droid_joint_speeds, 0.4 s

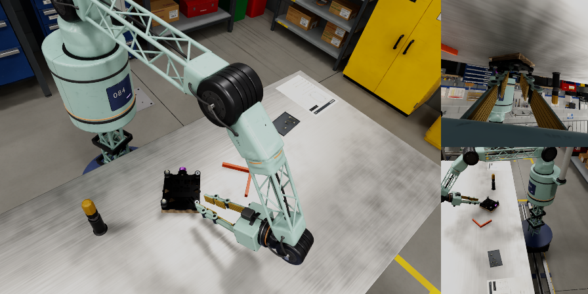R joints 12 86 59 -6 103 -4, 655 -172 88, -92 10 -37, -10 -99 0, 36. Torso joints 302. Base. Camera 876 -629 1011, -26 59 -76, 86 50 9

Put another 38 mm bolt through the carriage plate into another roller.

[-0.25, -0.14, 0.25, 0.02, -0.22, 0.12, 0.76, 0.000, 0.000, 0.000, 0.000]
